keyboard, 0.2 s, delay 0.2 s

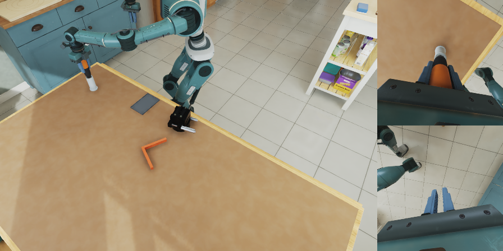R -382 856 1662, 0 100 0, -98 0 20, 13. L -583 866 1132, 0 100 0, 44 0 90, 35. Base. Camera 1019, 0 77 64, 100 0 0

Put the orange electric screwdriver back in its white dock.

L> f1 x10
